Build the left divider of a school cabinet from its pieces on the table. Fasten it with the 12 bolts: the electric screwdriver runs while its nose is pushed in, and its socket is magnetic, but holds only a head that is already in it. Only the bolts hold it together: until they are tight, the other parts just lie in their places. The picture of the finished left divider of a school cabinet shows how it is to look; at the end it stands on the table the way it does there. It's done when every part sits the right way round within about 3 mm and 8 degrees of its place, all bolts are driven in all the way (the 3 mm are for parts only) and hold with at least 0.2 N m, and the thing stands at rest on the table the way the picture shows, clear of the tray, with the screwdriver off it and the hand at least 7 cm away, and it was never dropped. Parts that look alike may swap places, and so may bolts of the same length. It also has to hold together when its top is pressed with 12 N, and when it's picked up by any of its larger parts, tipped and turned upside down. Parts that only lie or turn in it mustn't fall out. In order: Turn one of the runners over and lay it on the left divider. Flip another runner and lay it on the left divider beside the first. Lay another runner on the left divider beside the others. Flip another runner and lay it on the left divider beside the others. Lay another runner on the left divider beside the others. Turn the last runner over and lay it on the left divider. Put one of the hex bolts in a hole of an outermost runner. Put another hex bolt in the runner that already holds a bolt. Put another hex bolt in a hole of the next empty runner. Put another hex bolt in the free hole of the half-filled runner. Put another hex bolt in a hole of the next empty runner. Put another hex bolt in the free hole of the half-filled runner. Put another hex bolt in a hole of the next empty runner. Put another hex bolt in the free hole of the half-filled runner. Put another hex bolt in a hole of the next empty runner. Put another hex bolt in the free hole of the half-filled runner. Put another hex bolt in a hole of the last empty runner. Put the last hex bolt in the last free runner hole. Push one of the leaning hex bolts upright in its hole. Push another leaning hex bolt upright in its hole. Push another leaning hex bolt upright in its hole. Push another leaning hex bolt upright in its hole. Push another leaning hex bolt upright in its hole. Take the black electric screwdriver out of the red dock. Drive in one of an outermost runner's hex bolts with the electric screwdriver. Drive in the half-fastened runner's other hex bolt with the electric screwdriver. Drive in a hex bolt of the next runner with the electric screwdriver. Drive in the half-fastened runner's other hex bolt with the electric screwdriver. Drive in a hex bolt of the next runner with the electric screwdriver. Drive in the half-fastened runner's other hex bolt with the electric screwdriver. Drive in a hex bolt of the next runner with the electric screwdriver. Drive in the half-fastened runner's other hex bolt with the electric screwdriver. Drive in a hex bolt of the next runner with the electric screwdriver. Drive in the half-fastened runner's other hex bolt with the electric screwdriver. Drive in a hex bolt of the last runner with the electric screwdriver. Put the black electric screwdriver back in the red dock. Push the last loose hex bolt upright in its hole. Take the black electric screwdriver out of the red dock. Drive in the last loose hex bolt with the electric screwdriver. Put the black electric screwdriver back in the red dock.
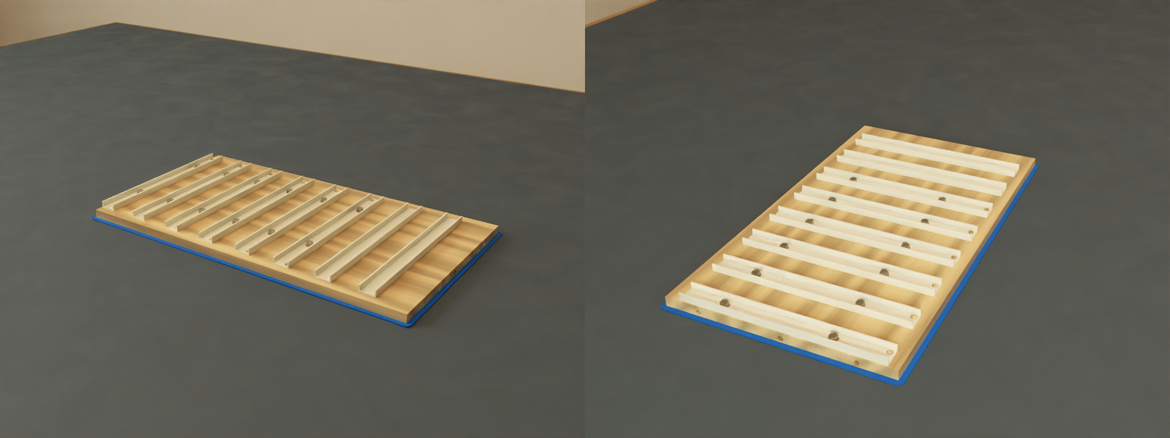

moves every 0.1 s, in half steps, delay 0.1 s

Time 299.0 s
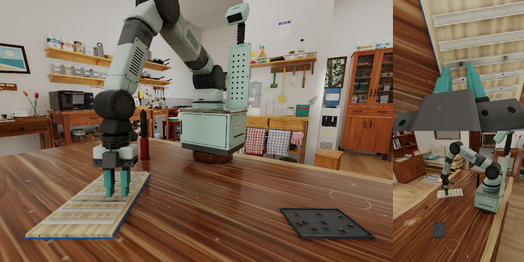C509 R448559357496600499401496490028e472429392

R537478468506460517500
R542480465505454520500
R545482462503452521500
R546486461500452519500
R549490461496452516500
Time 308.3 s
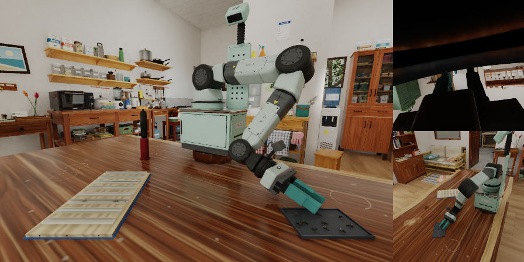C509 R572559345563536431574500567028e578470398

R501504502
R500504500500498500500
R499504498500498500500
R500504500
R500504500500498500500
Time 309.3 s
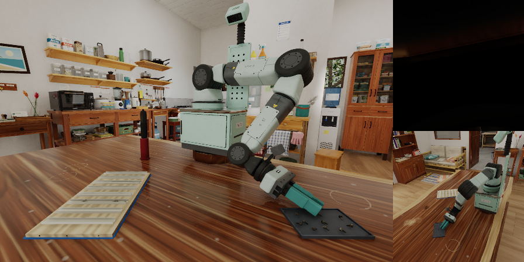C509 R572562345564536432572500569011e578473398

hold
hold
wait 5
R501500502
hold
hold
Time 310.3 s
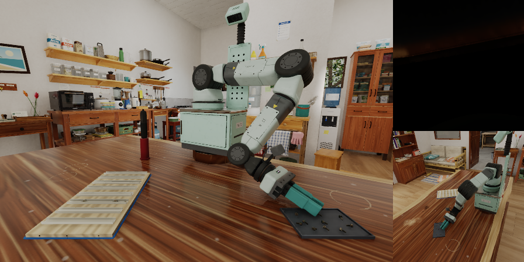C509 R572562345564536432572500569011e578473398

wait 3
R500500500500500500497
hold
hold
R500500500500500500497
hold
hold
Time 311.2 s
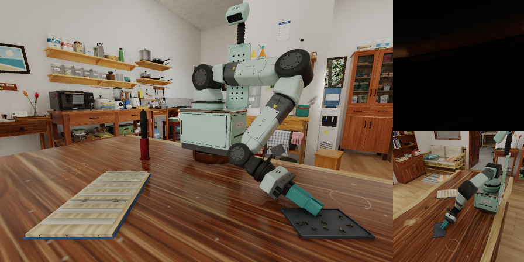C509 R572562345564536432572500569006e578473398

R500500500500500500505
hold
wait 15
R500498500
R497492499500502500500
R493486500
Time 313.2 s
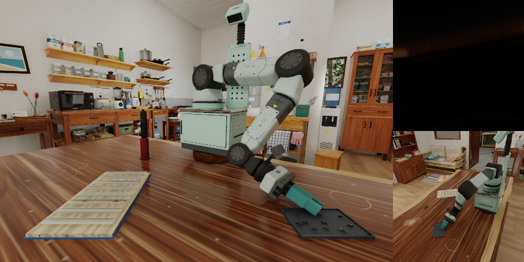C509 R572562345564536432573500569006e578472398

R477478500501510502500
R454472502504518502500
R429466503504528502500
R407466505505538504500
R394470506508546505500
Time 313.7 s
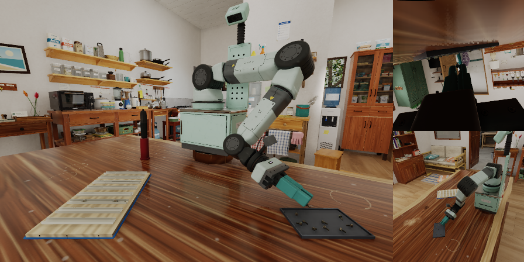C509 R560554345551538423583500556006e576464396

R388476507509550504500
R381482508512552504500
R382486513514550503500
R377488516515552502500
R382490517517550501500
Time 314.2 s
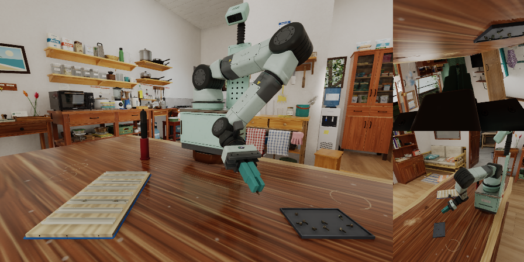C509 R532549347516547413598499517006e570455393

R384492516521550499500
R381494516522550498500e442442481
R388498519521548497500
R392502523522548494500
R392502523524548490500
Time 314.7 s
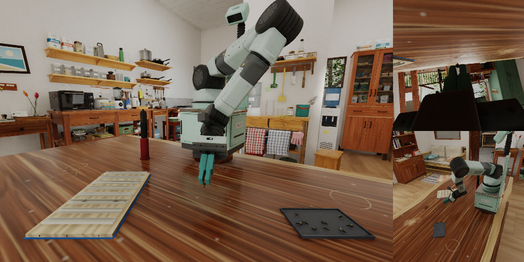C509 R500547352478562425596499471006e556442387

R393502520523546488500
R396502521522546487500
R397502520523546484500
R403504517523544479500
R405506517522544478500
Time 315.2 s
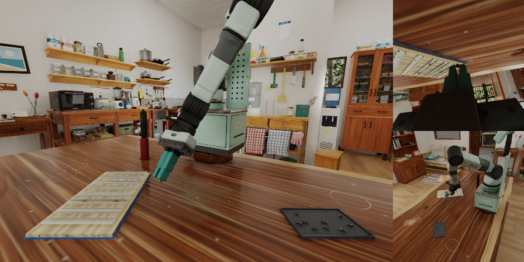C509 R469548358459581458572500430006e527427384

R408508518519544477500
R413508518517542474500
R414510517515542470500
R418512514514542468500
R419516513511542468500e349516548
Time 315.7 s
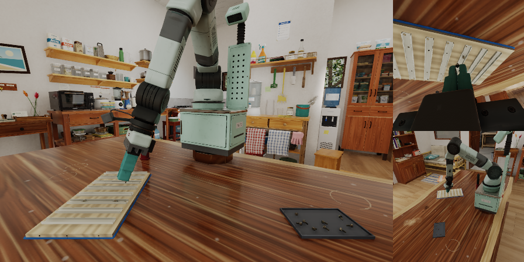C509 R445551362470595487538500408006e486421391

R419520513508540467500
R432524511505536469500
R441528510502532473500
R453528507502524480500
R469524507502514487500
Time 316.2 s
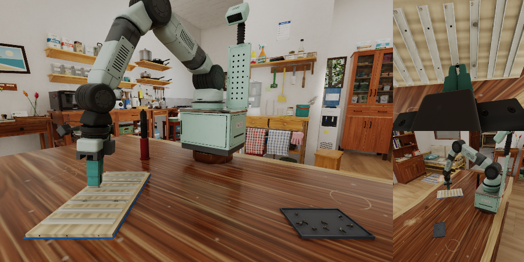C509 R427556365494600499507500400006e460430400

R484518505500508493500
R493512504
R500508500
R500506500
hold
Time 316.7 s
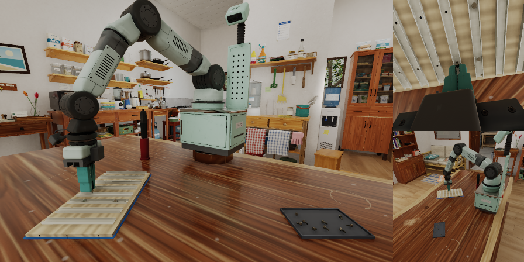C509 R423561366500600500500500400006e454436402

R500502500
hold
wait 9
R499500503
R499502503
hold
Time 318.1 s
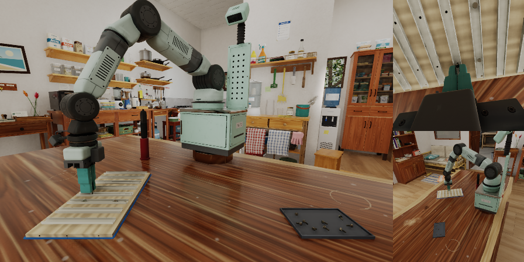C509 R422561366500600500500500400006e454436402

R501502502
R501502502
R498502501
hold
hold
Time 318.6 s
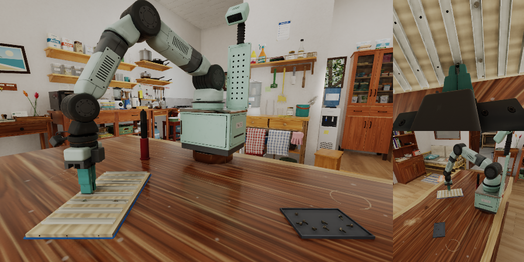C509 R422562366500600500500500400006e454437402

R500502500
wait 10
R500500500
hold
hold
hold
R501502497
hold
hold
R500502500
hold
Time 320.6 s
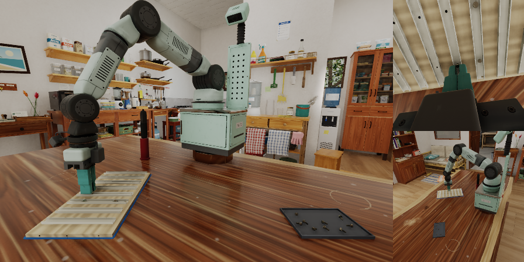C509 R422562366500600500500500400006e454437402

hold
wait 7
R500502500
R500504500
R500504500
R499504498
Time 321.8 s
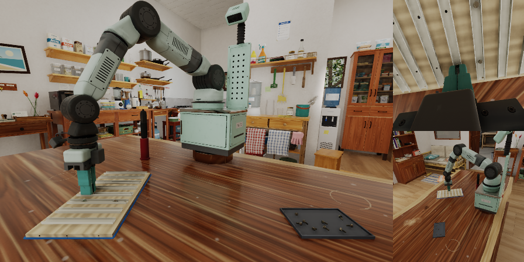C509 R422563366500600500500500400006e453438402

hold
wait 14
R499502498500500500523
hold
hold
hold
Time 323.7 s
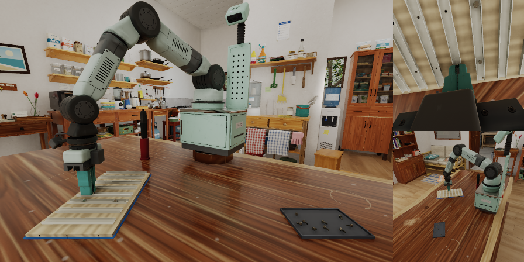C509 R422563366500600501500501400006e453438402

hold
hold
hold
R500500500
R500498500
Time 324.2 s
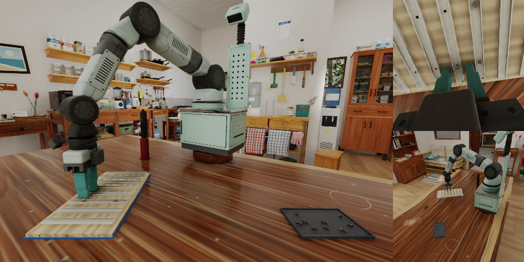C509 R422563366500600500500500400029e453438402

R500492500
R509482499498496501500
R526474496499490503500
R547470493499480503500
R569466487500470504500
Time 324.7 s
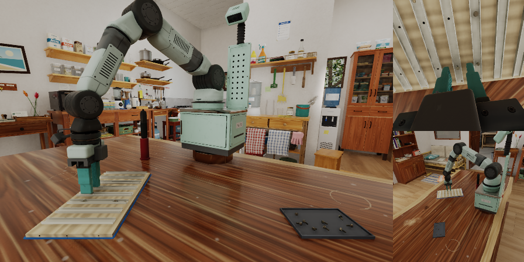C509 R426559365499600500505500400029e455434402

R583468483500462507500
R595474480498456508500
R601480481498452508500
R603482480496452509500
R605484477495452510500
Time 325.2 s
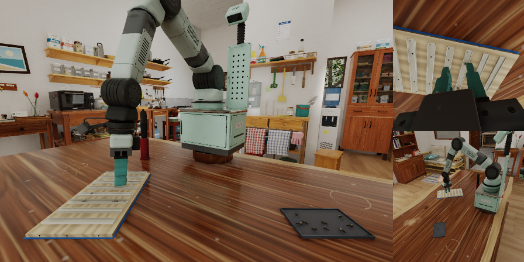C509 R451552360492600496543500410029e470422398

R601488474493454511500
R601490470491452512500
R603492469488452512500
R602496471486452511500
R598498474483452510500
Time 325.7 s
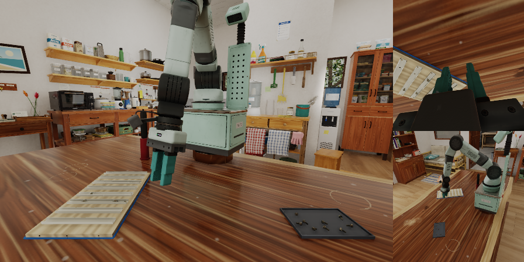C509 R478549353486597482578500438029e496416392

R597498475481454511500e618504490
R603502473480454510500
R605506472477454509500
R607508473475454506500
R603506473474456504500
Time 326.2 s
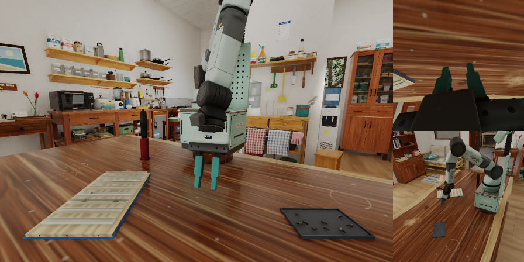C509 R509549345492589456598500482029e533420390

R602504471473458502500
R603504473472458500500
R603506473471458499500
R603510473472456496500
R602512471470456492500e555558498
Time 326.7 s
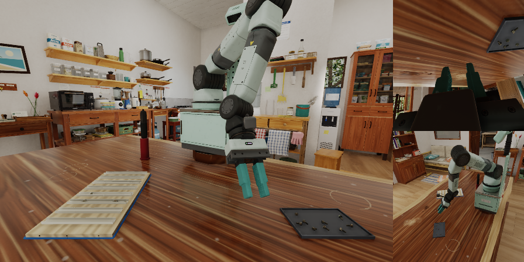C509 R538551338515575436597500523029e553431391

R598512474470460490500e552564497
R600512480471460487500e558576503
R597514483472458484500
R595518487474460483500e538584498
R587520490475466482500e541588506
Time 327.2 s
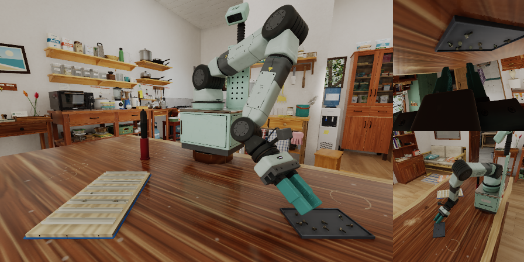C509 R564555332548553431582500557029e566450391

R573522493481472484500
R546518496487480489500
R522514498491490493500
R509508499498496497500
R502504499499498498500
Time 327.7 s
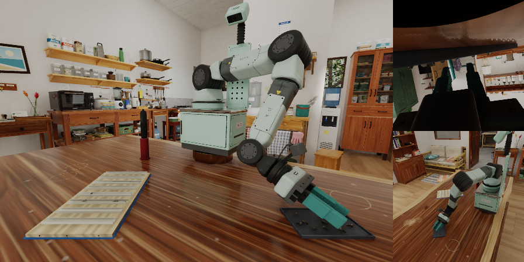C509 R576559332564541435572500570029e569462391

hold
hold
R500500500
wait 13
R500500500500500500483
hold
R500502500
R498504501
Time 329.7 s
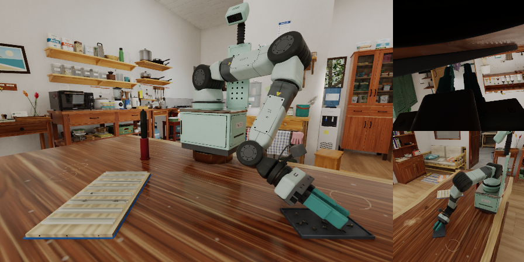C509 R576559332564540435572500570014e569463391

R498506501
hold
R500504500
R498506501
R497506499
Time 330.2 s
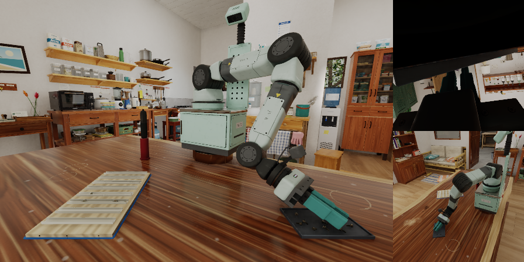C509 R576561332564540435572500570012e569464390

R499506498
R500504500
R500504500
hold
hold
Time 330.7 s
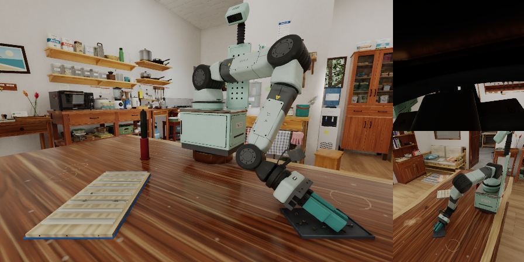C509 R575562332564540435572500570012e569465390

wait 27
R500500500500498500497
hold
hold
hold
hold
